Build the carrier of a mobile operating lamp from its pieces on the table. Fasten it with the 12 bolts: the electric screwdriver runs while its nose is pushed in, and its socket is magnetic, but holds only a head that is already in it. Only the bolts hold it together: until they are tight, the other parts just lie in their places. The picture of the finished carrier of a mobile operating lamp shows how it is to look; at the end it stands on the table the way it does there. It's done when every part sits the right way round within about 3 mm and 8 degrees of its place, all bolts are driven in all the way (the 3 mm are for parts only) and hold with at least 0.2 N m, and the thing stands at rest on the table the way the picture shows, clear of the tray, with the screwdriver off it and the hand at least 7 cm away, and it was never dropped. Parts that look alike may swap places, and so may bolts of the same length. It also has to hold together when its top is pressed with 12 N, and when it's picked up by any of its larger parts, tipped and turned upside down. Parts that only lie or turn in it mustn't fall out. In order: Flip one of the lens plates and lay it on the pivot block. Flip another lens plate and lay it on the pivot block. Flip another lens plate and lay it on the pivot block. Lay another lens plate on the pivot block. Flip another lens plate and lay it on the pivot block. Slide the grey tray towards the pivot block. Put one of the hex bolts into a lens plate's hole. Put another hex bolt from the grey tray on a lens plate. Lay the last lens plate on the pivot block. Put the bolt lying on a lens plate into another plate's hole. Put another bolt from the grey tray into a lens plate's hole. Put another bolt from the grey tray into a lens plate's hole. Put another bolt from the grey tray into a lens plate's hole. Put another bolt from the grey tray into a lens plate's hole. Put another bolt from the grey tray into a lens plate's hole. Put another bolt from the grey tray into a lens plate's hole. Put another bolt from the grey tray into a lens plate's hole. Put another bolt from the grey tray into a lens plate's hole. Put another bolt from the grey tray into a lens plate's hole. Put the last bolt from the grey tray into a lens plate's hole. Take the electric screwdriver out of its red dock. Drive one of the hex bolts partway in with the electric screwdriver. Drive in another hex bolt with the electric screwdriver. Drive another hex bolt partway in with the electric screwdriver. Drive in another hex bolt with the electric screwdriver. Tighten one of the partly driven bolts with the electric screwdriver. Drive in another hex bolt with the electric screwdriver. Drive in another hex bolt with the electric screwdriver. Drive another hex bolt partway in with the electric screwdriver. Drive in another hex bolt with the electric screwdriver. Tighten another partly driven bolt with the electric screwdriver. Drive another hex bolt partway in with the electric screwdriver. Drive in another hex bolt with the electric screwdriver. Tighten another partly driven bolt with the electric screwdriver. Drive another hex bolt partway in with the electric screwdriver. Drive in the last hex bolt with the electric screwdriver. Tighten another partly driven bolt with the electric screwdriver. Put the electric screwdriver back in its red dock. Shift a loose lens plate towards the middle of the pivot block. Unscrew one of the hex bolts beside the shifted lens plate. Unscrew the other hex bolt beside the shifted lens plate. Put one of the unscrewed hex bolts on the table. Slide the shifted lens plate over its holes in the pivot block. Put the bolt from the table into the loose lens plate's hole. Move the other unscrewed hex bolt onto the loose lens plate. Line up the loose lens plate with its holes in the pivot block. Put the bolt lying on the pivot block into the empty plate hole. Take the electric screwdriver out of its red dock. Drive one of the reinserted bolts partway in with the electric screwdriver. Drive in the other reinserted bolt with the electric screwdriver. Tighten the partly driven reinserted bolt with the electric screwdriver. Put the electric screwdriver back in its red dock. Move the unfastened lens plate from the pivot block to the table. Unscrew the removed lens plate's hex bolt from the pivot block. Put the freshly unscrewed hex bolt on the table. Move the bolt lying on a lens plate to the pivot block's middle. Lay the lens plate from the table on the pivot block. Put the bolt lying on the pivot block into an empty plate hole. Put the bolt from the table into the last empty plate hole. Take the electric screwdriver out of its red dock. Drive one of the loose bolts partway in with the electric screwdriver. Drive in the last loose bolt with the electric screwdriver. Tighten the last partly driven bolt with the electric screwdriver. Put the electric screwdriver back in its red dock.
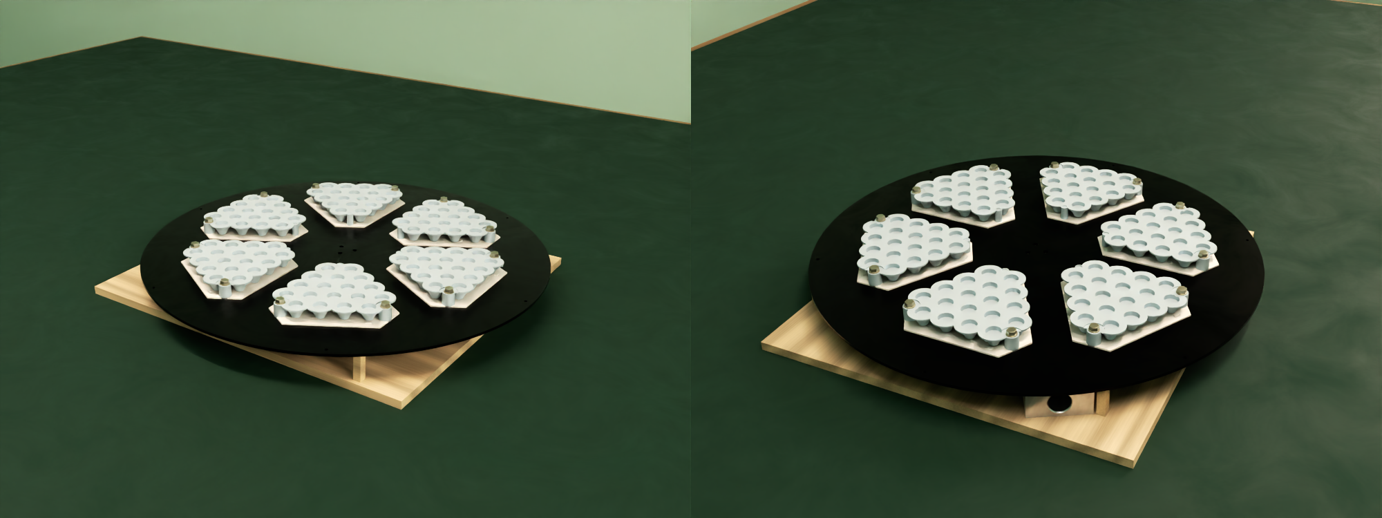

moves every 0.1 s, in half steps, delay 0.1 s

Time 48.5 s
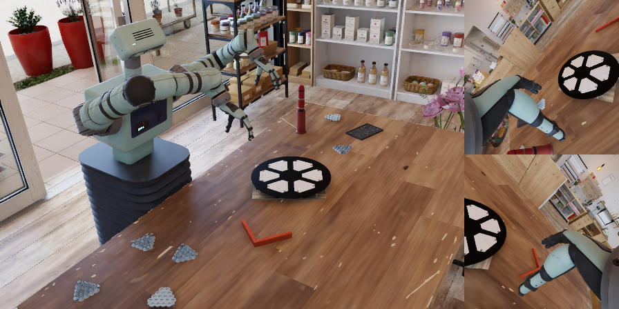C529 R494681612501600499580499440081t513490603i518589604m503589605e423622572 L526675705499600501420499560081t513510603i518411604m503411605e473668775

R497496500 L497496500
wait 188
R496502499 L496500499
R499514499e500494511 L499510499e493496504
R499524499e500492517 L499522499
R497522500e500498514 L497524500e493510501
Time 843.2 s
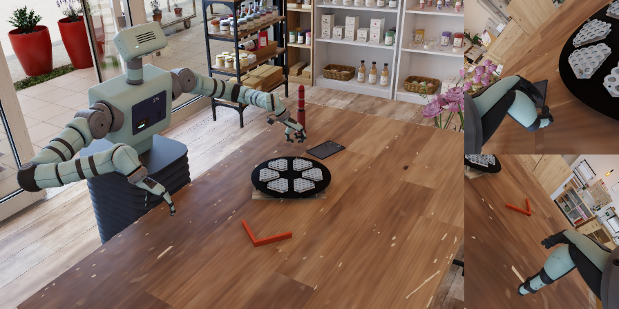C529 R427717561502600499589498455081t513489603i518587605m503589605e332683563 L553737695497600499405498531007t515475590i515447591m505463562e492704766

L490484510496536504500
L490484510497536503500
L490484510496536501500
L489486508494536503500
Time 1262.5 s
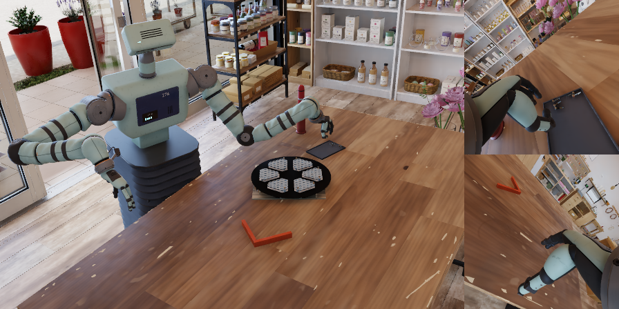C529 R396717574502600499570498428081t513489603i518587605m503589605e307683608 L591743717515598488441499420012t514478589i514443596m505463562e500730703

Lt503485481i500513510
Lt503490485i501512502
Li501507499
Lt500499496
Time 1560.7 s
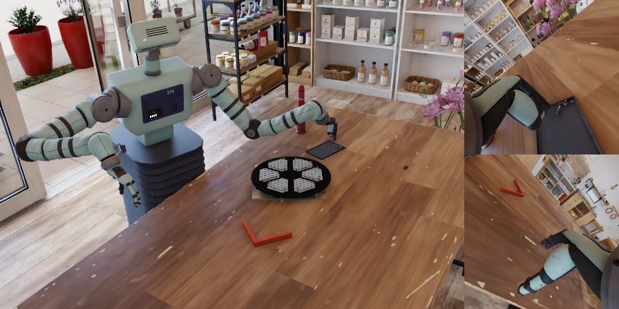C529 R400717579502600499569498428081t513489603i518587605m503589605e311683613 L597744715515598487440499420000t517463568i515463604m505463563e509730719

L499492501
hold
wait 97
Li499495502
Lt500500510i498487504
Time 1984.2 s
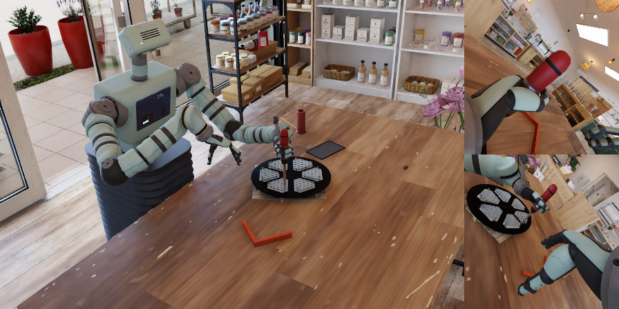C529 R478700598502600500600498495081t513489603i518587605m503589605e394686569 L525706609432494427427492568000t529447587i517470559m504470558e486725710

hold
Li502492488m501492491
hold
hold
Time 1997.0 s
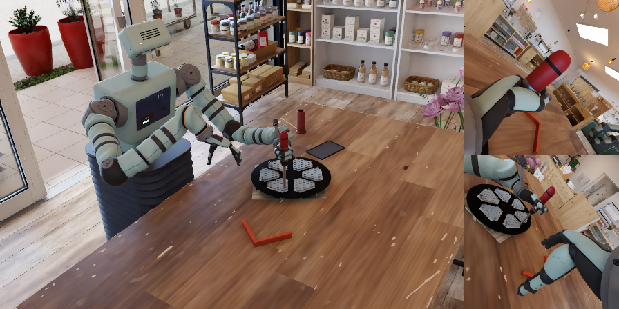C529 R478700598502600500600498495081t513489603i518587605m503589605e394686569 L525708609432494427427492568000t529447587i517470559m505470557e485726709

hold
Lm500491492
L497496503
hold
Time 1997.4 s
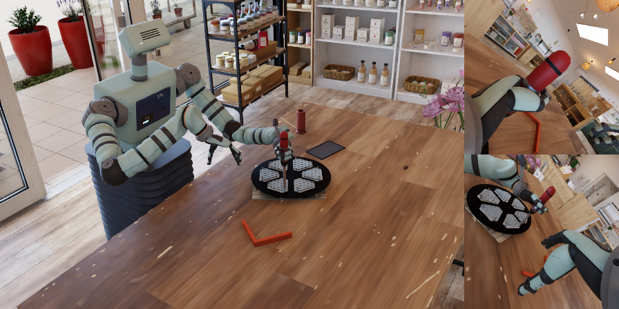C529 R478700598502600500600498495081t513489603i518587605m503589605e394686569 L525708609432494427427492568000t529447587i517470559m504470557e485726710

hold
Lm501492491
hold
hold
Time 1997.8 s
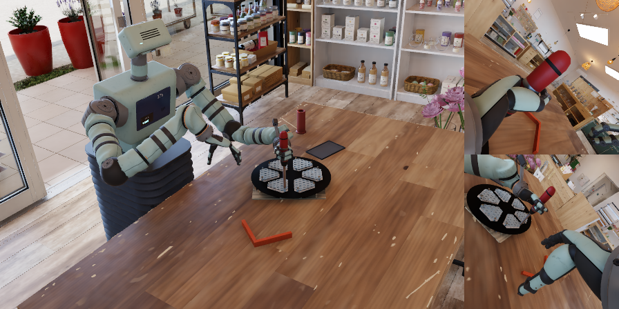C529 R478700598502600500600498495081t513489603i518587605m503589605e394686569 L524708609432494427427492568000t529447587i517470559m505470558e485726710

hold
hold
hold
hold
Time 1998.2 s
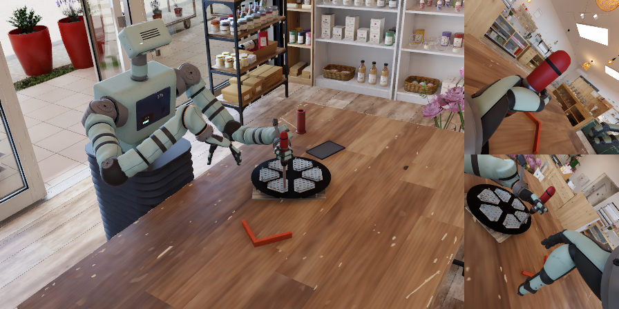C529 R478700598502600500600498496081t513489603i518587605m503589605e394686569 L524708609432494427427492568000t529447587i517470559m505470557e485726710

hold
Li501491489
Lm500492491
hold
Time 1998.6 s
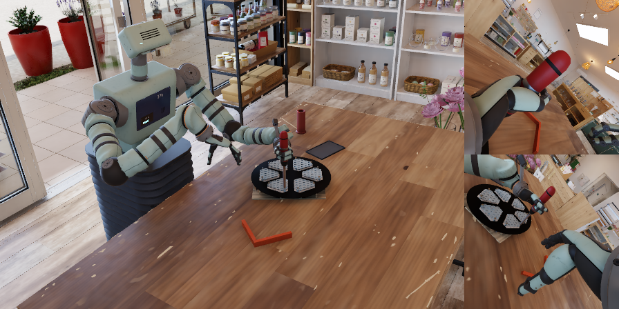C529 R478700598502600500600498496081t513489603i518587605m503589605e394686569 L524708609432494427427492568000t529447587i516470559m505470558e485726710

hold
hold
Li502492488
hold
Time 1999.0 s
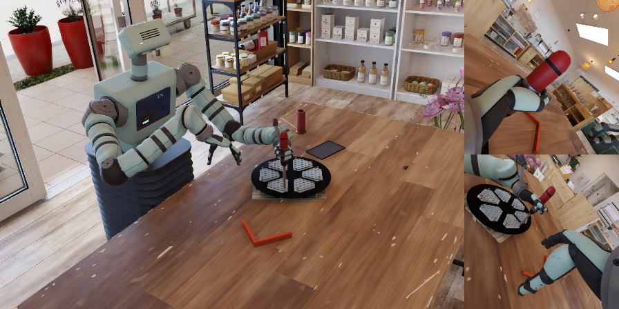C529 R478700598502600500600498495081t513489603i518587605m503589605e394686569 L524708609432494427427492568000t529447587i516470559m505470557e485726710

hold
hold
hold
hold
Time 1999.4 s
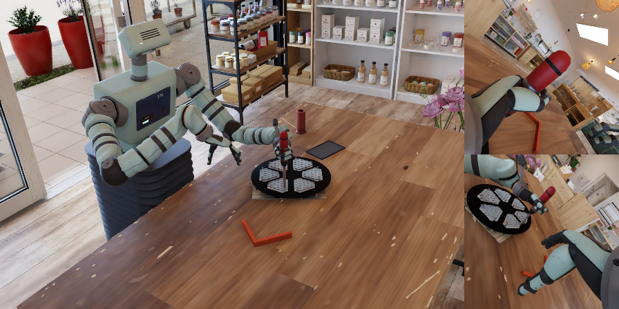C529 R478700598502600500600498495081t513489603i518587605m503589605e394686569 L524708609432494427427492568000t529447587i516470559m505470557e485726710

hold
hold
hold
hold
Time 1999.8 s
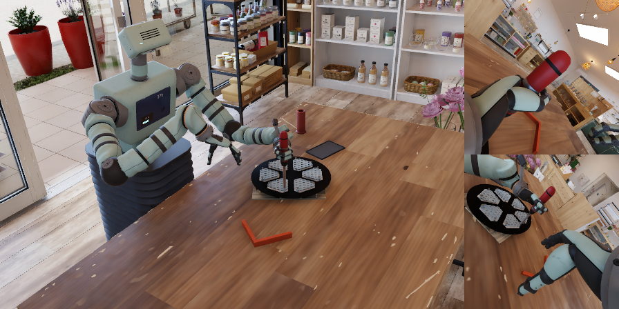C529 R478700598502600500600498495081t513489603i518587605m503589605e394686569 L524708609432494427427492568000t529447587i516470559m505470557e485726710

hold
hold
hold
hold
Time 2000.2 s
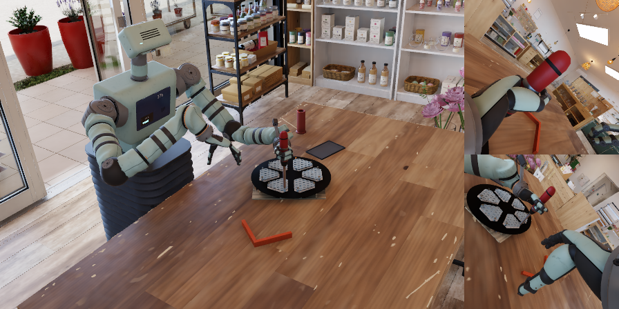C529 R478700598502600500600498496081t513489603i518587605m503589605e394686569 L524708609432494427427492568000t529447587i516470559m505470557e485726710

hold
hold
hold
hold
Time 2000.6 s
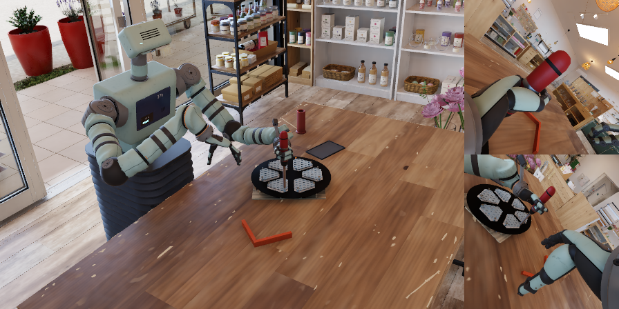C529 R478700598502600500600498495081t513489603i518587605m503589605e394686569 L524708609432494427427492568000t529447587i516470559m505470557e485726710

hold
hold
Li502492488
hold
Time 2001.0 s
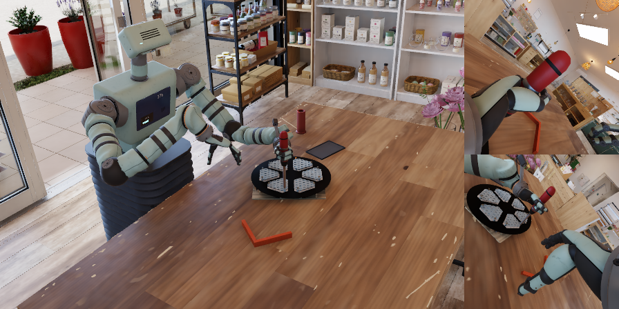C529 R478700598502600500600498495081t513489603i518587605m503589605e394686569 L524708609432494427427492568000t529447587i516470559m505470557e485726710

hold
hold
hold
hold
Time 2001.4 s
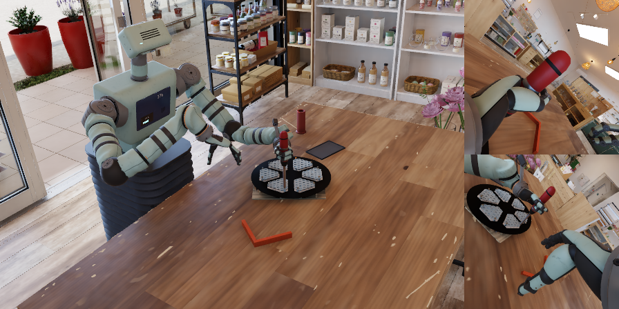C529 R478700598502600500600498496081t513489603i518587605m503589605e394686569 L524708609432494427427492568000t529447587i517470559m505470557e485726710

hold
hold
hold
hold
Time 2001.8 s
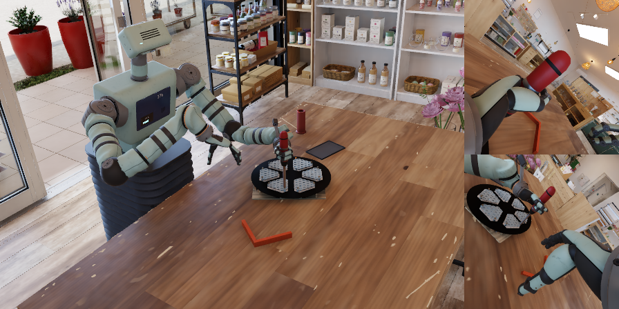C529 R478700598502600500600498496081t513489603i518587605m503589605e394686569 L524708609432494427427492568000t529447587i517470559m505470557e485726710

hold
hold
hold
hold
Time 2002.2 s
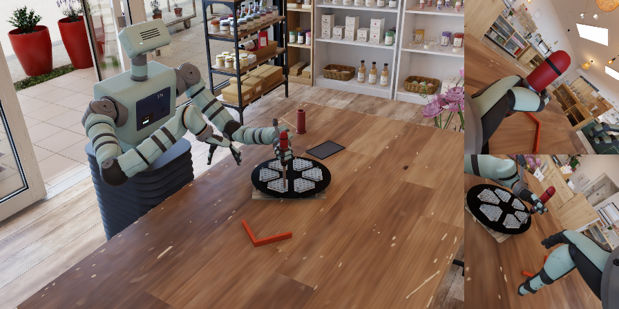C529 R478700598502600500600498496081t513489603i518587605m503589605e394686569 L524708609432494427427492568000t529447587i517470559m505470557e485726710

hold
hold
hold
hold
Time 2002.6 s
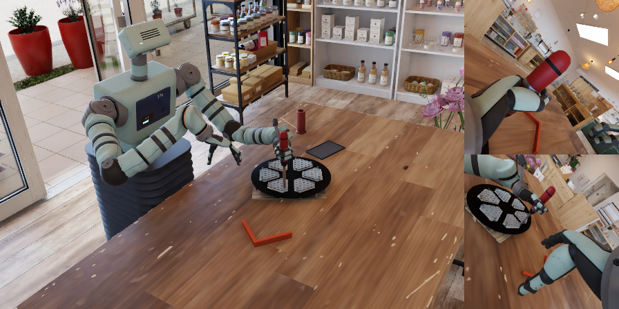C529 R478700598502600500600498495081t513489603i518587605m503589605e394686569 L524708609432494427427492568000t529447587i517470559m505470557e485726710

hold
Li502492487
hold
hold
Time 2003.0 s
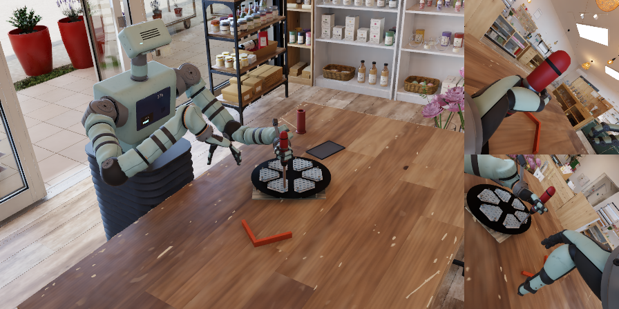C529 R478700598502600500600498495081t513489603i518587605m503589605e394686569 L524708609432494427427492568000t529447587i517470559m505470557e485726710

hold
hold
hold
Li501492488
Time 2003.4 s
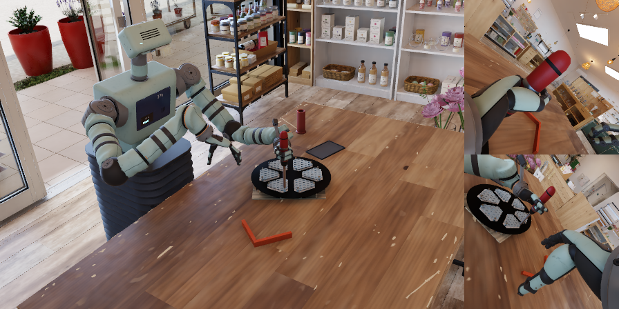C529 R478700598502600500600498496081t513489603i518587605m503589605e394686569 L524708609432494427427492568000t529447587i517470559m505470557e485726710

hold
hold
hold
Lm501492490
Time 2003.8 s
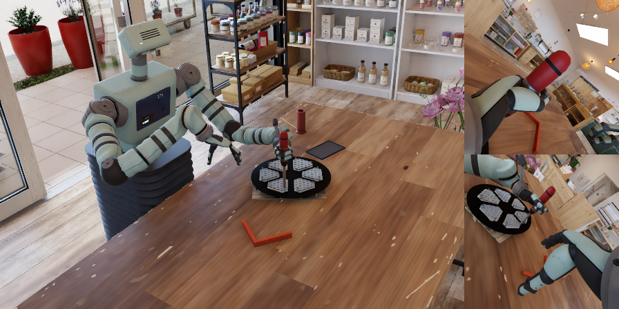C529 R478700598502600500600498495081t513489603i518587605m503589605e394686569 L524708609432494427427492568000t529447587i516470559m505470557e485726710

hold
hold
Lm501492491
hold
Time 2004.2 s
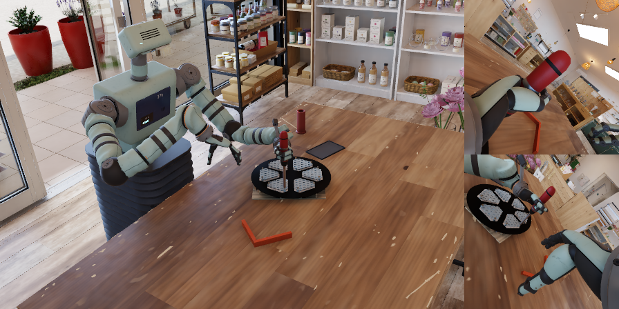C529 R478700598502600500600498495081t513489603i518587605m503589605e394686569 L524708609432494427427492568000t529447587i516470559m505470557e485726710

hold
L497496500
L496498499i502492488m500492491
hold
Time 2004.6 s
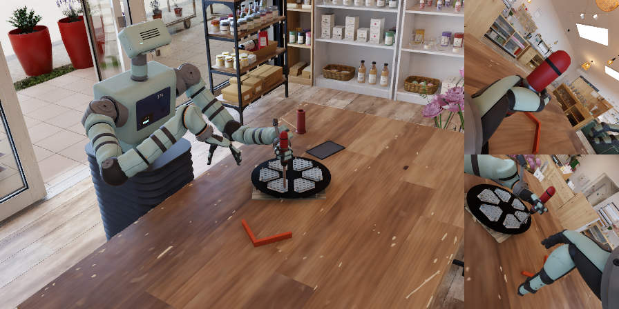C529 R478700598502600500600498496081t513489603i518587605m503589605e394686569 L524708609432494427427492568000t529447587i516470559m505470557e485726709

L497502500499500501500
L499504501
L497506503
L499506501
